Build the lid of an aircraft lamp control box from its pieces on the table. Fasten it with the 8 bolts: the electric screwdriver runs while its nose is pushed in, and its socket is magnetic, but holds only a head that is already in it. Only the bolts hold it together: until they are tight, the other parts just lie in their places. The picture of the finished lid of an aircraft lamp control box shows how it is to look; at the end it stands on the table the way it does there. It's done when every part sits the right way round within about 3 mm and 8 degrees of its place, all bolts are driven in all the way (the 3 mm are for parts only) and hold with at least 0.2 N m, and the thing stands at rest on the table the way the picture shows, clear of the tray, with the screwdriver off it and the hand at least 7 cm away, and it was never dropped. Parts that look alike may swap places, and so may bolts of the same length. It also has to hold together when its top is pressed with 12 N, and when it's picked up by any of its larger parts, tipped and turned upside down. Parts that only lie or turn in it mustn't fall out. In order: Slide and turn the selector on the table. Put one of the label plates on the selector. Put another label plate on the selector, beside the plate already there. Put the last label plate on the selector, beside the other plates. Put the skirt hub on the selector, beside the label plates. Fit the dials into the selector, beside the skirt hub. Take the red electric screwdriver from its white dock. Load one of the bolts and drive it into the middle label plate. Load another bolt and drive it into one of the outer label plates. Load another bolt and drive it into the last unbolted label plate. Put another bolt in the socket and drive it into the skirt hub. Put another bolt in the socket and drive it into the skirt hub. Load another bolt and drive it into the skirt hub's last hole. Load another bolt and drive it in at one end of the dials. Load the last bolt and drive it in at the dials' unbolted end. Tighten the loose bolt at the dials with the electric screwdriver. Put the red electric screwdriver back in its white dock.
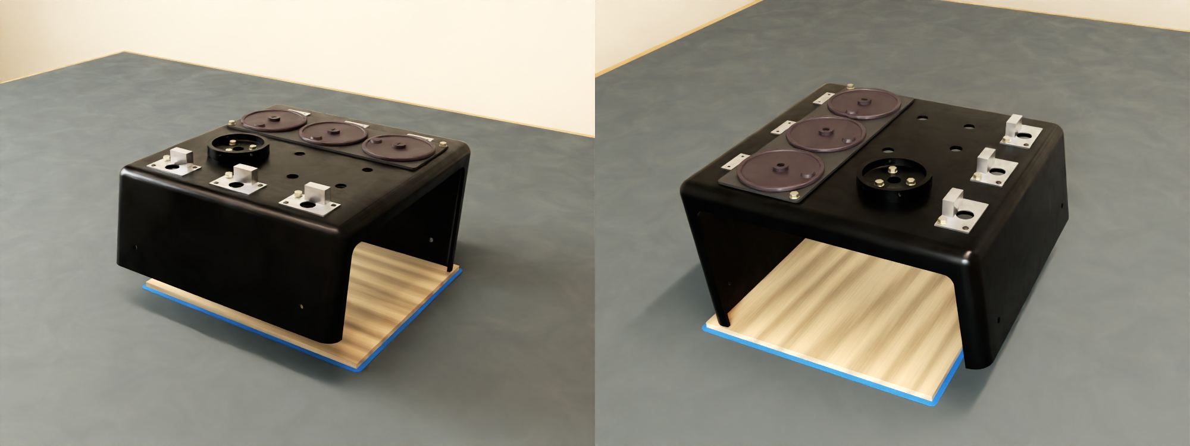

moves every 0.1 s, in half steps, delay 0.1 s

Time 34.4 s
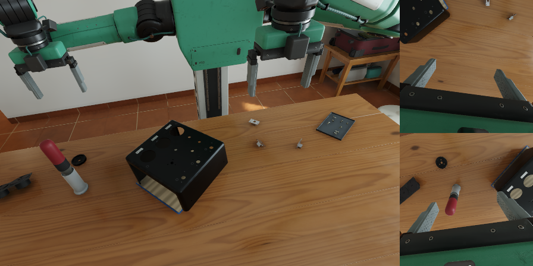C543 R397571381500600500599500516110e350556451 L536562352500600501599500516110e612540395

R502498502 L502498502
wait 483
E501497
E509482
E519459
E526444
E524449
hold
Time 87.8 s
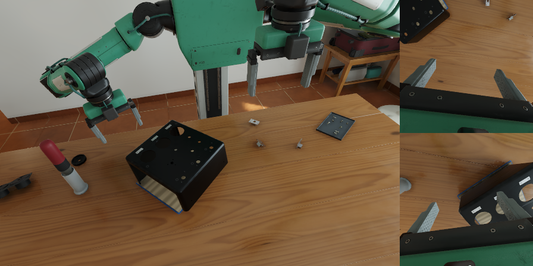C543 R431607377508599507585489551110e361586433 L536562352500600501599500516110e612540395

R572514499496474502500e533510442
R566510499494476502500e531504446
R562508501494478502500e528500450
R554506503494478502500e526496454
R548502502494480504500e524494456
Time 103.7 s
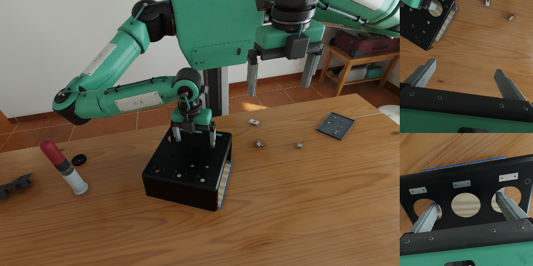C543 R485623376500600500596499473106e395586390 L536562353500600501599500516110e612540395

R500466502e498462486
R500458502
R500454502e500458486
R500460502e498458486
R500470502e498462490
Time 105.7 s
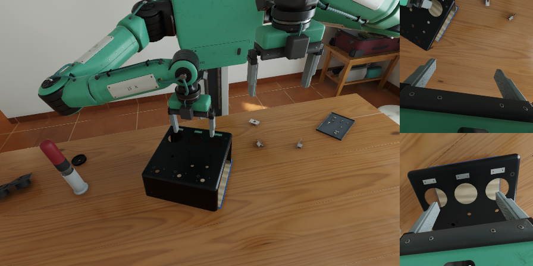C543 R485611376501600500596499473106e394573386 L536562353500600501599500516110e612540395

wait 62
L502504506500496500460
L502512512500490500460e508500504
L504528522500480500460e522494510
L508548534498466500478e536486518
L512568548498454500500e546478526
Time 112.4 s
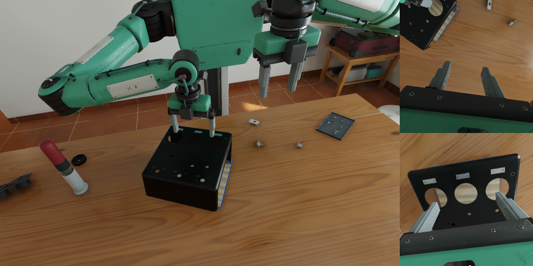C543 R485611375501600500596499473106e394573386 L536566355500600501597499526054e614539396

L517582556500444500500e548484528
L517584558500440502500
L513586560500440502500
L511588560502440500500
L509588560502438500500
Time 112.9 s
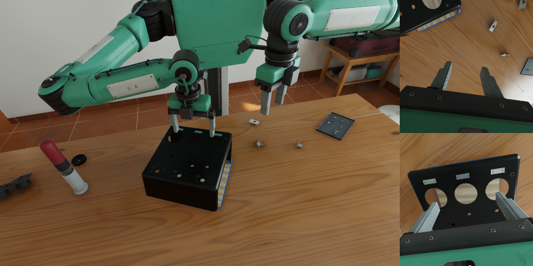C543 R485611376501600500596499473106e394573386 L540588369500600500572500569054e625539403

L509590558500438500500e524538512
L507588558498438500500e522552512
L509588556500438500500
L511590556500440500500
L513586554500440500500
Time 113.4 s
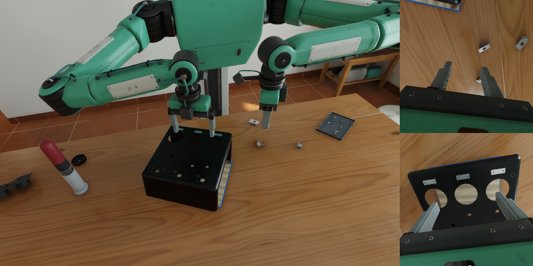C543 R485611376501600500596499473106e394574386 L542612384500600500524500597054e631552406

L513590558500440500500
L513586554500442500500
L510580550500446500500
L506564542498454500500
L504546532498468500500
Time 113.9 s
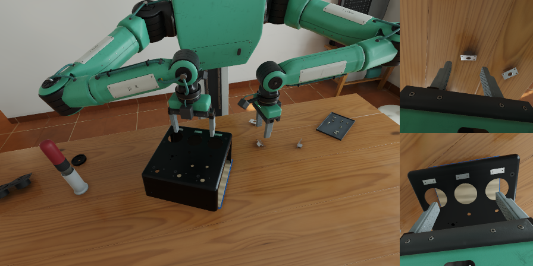C543 R485611376500600500596499473106e394573386 L545635397501600500473500596054e635566410

L502524518500482500500
L500510508
hold
L500498502
hold
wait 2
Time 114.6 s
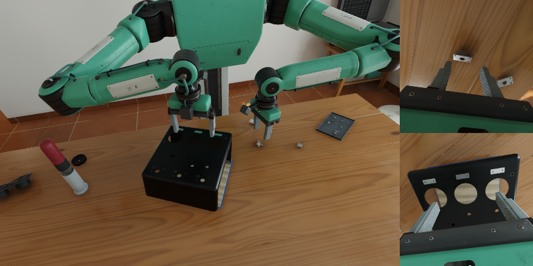C543 R485611376500600500596500473106e394573386 L545639400501600500462500593054e636572412

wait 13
L500500502
L500504500
L502512496
L502520492500500502500
L504530490
L504540492
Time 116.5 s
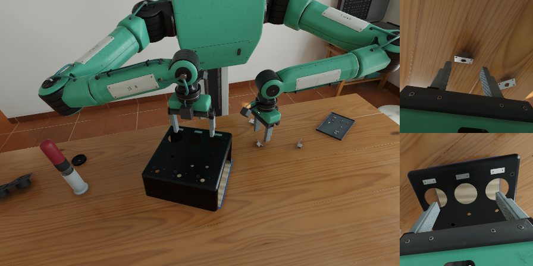C543 R485611376500600500596499473106e394573386 L546642399500600500462500593054e636573413

L502540496
L500530500
L500520502
L500510502
L500506502
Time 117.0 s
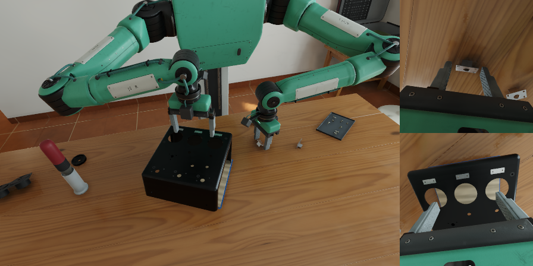C543 R485611376500600500596499473106e394573386 L546651398500600500462500593054e635578414

hold
hold
hold
L500498502498500500460
L500498502498500500460
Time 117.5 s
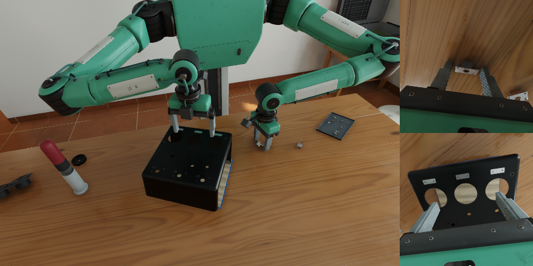C543 R485611376500600500596499473106e394573386 L546652398500600500462500593054e635578414

L500498502500498500460
L500498502500498502490
L500498502500500502490
L500500502500500500490
hold
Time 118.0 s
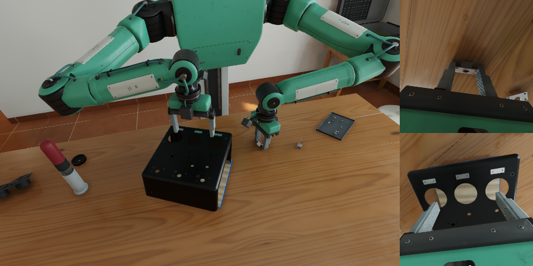C543 R485611376500600500596499473106e394573386 L546651398499600500462500592039e636578414

L500498502
hold
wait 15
R502498502500500500460
R506492500502498498460 L500494502
R512482496506494492460 L500486502
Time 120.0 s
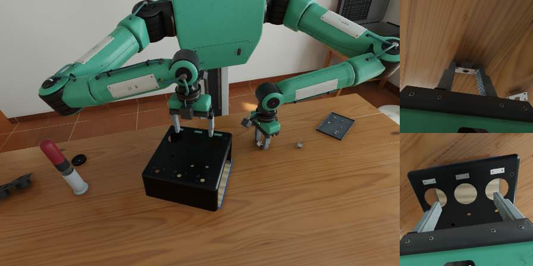C543 R485611376501600500596499473087e394573386 L546651398499600500462500592039e636578414

R524466494512490484460e502490498 L500468502
R534452492518486476464 L498452500498500504500
R544440490522482468500 L492436488492494518500
R552434490526478460500 L486424474486488532500
R558430487526476456500 L480412464480482544500
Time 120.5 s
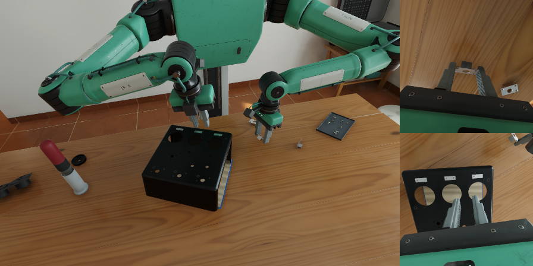C543 R493600373520597516597483484023e395572385 L545640396491600496459500591039e638574415

R558434485524478454500 L474410460478480552500
R556438485524478454500 L472404458479480556500e553492561
R556440485522480452500 L474402458479480558500
R554440484520482450500 L474400456481482560500
R552444484520484450500 L474402456483484560500
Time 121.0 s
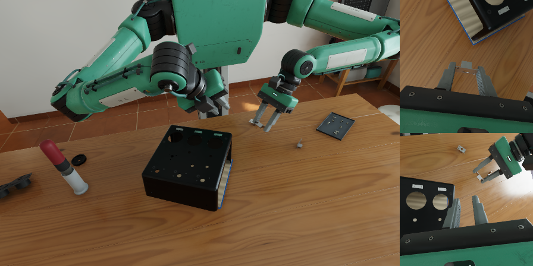C543 R508583369550575542584447495023e402577382 L538616385450583474444493583039e652571429

R552458484518484450500 L474400456485484562500e526512544
R554476482516486448500 L476400458487484562500
R548496484514490452500 L478404462487488558500
R540508486512492460500 L480416466490492552500
R526512490508494470500 L486436474492494540500
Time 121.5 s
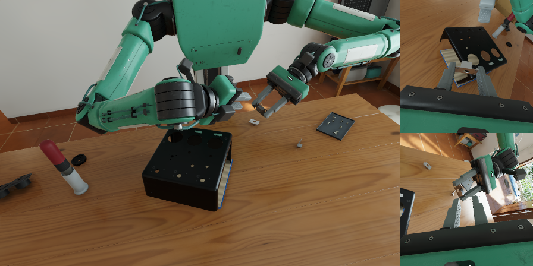C543 R521576364570541559555417493023e413590382 L533591374421544458443473578039e657574440

R516508492506498482500 L492460482496496528500e498510502
R508502498502500490500 L494480494498498514500
Re502500498
R498498502500500500500 L498498502
hold
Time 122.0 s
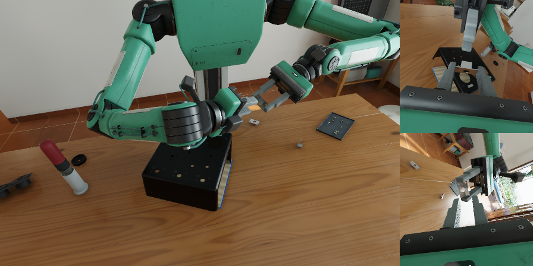C543 R525578362573530562544411491023e418597383 L531583371416529455447466577039e658577441

hold
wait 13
R500498504
R504500506
R508502510500498498500
R516504516
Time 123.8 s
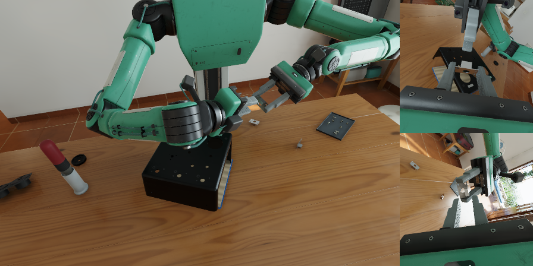C543 R525578363573530562545411491023e418596383 L531584371416529455447466577039e658577441

R524506522500498498500
R530508528
R532510530
R526508524
R518506516
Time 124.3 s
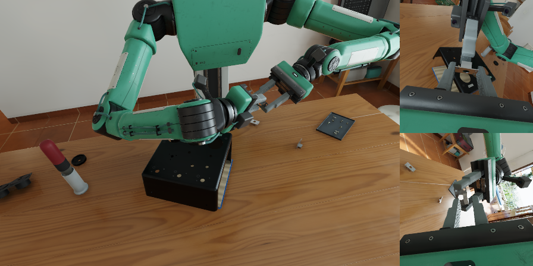C543 R532580369572529563544410491023e421599384 L531584371416529455447466577039e658577441

R508502510
R504500508
hold
hold
hold
R498498502500500498478
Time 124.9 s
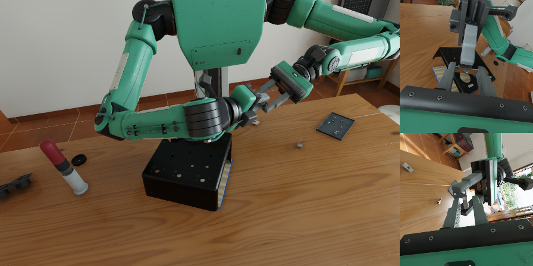C543 R534581370572529563544410491023e422600384 L531584371416529455447466577039e658577441

hold
hold
hold
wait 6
L498500502500500500515
hold
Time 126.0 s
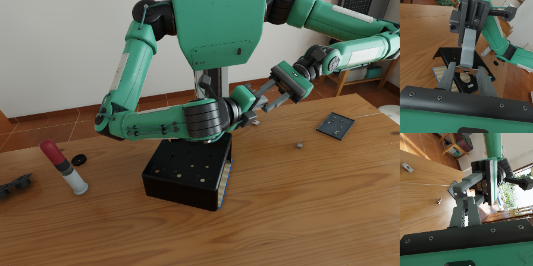C543 R534581370572529563543410491007e422600384 L531583371416529455447466577039e658577441

hold
R498500502
hold
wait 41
R498498500 L500498504
R492496496 L504496506
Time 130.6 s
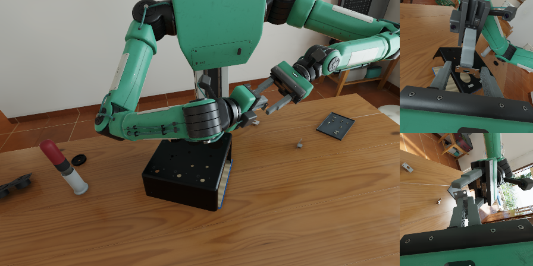C543 R534581370573528563543410491007e422601384 L531584370416529455447466577054e658577441

R482496490494498502500 L514492512
R466504478484496506500 L528486518
R454516470470492510500 L542486524500500498500
R448532466454488512500 L556488529504500492500
R446544463444484515500 L564498529508502480500
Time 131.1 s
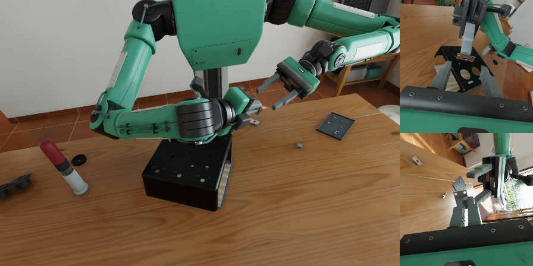C543 R528583366570538561546411502007e420597383 L537582374416530455447466577054e662573448

R444548463442480519500 L572512525514504460500
R442546461442476521500 L576526521521504446500
R442542459444472523500e484452486 L580530519525506438500e504450494
R442542457446470526500 L580532519525506438500
R442542457448468528500 L582532519527508436500
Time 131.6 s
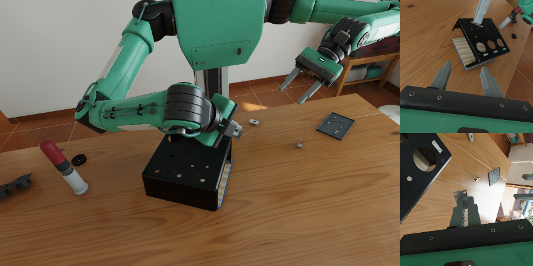C543 R514595356550575544553434553007e414586380 L556586380431563464438476575054e667562456

R440542459450468528500 L584532521527508436500
R440540459454466530500 L584528521527508438500
R442538461456464532500 L584524523527508438500
R444534463462466532500 L578522521527506442500e482474456
R452528470470472528500 L566518517522506452500
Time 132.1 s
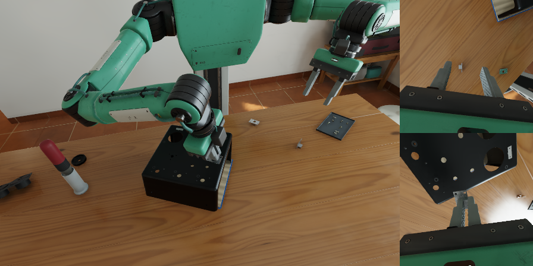C543 R499606344518597516542478588007e411578378 L578594385473595486435493576054e665554449

R466520480480480520500 L546512510516504466500
R480512490488488512500 L528508508510502478500
R492502496494494506500 L512502504
L504500502502500496500
hold
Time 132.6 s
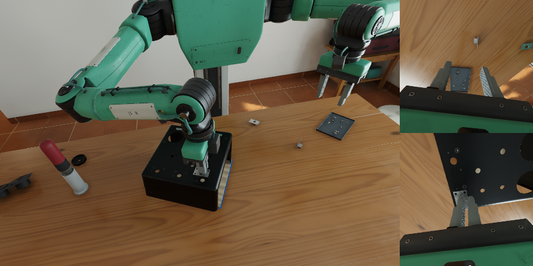C543 R492611339501600501529499596007e409575378 L589597387499600499437500578054e663551444

L498498500
hold
hold
hold
hold
hold
hold
hold
hold
R498498502
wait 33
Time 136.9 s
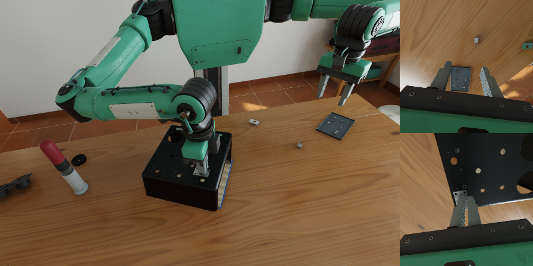C543 R492611339501600501529499596007e409575378 L589597387500600500437500578054e663551444

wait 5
R498502502
R500506502
R500514502
R500520500498502498500
R500524500
R498526502
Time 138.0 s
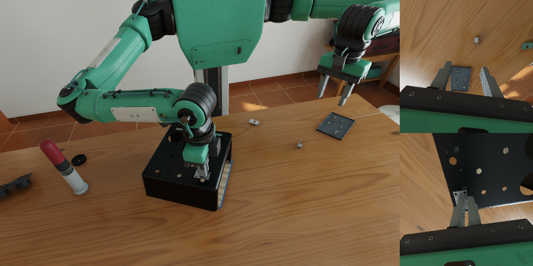C543 R492614339501600500530500596007e409576379 L589597387500600500437500578054e663551444

R498522504
R498514504
R498506502
R498506502
hold
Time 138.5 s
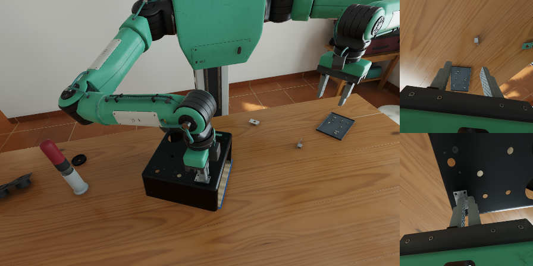C543 R492618339501600499530500596007e408578380 L589597387500600500437500578054e663551444

hold
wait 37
R500506500
R500504498
R502504498
hold
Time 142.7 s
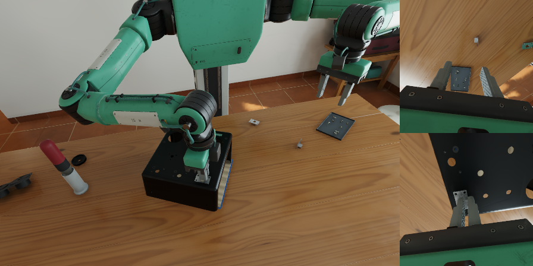C543 R492618339501600500530500595007e409578380 L589597387500600500437500578054e663551444

hold
R500506500
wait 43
R498504502
R498504504
hold
R498506504
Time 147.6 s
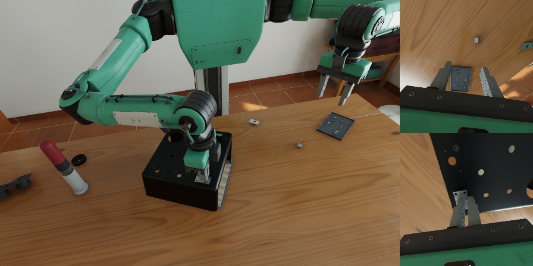C543 R492618339501600500530500596007e409578380 L590597387500600500437500578054e663551444

hold
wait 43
R498506504498500500500
R498506504492500502500
R498506504488500504500
R498504502488500506500
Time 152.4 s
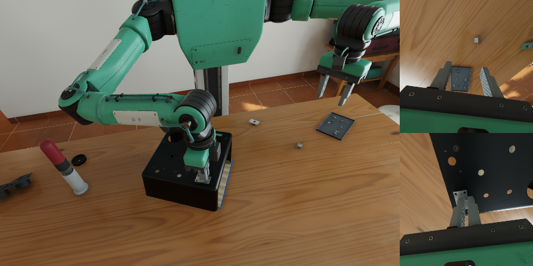C543 R492618339501600496530503595007e408578380 L589597387500600500437500578054e663551444

R498504502492500504500
R498504502496500502500
hold
hold
hold
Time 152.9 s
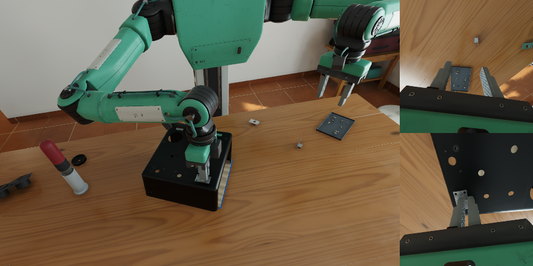C543 R492618339499599489530510595007e408578380 L589597387500600500437500578054e663551444

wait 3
R498504502502500500500
R498504502508500498500
R498504502512500498500
R496504502514500498500
R496504504512500496500
hold
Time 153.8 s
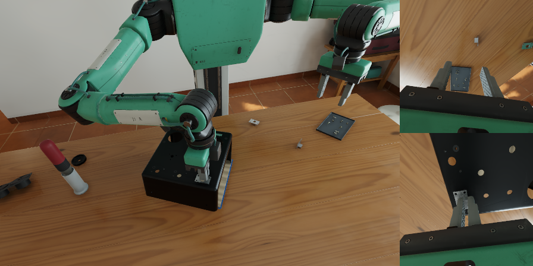C543 R492618339501600498530502596007e408578380 L590597387500600500437500578054e663551444

hold
R498504502
R498504502502500500500
hold
hold
hold
